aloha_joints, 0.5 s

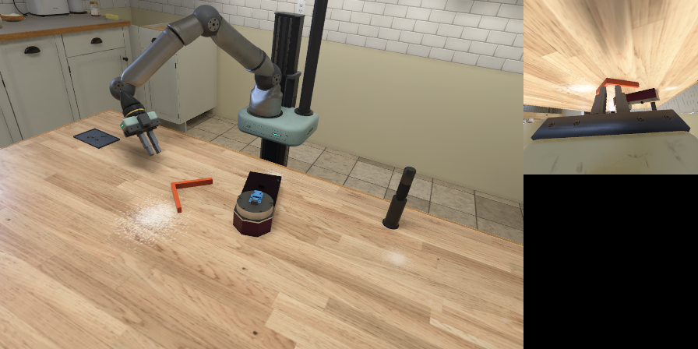R joints 20 48 -5 81 50 71 53, 636 -98 85, 17 67 -72, -97 24 0, 15. Torso joints 430. Base. Camera 1331 615 617, -77 -36 -53, -47 88 8
[0.356, 0.845, -0.094, 1.413, 0.881, 1.237, 0.922, 0.14, 0.430, 0.000, 0.000, 0.000]

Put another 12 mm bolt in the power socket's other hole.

[0.387, 0.911, -0.225, 1.237, 0.653, 1.288, 0.895, 0.14, 0.430, 0.000, 0.000, 0.000]
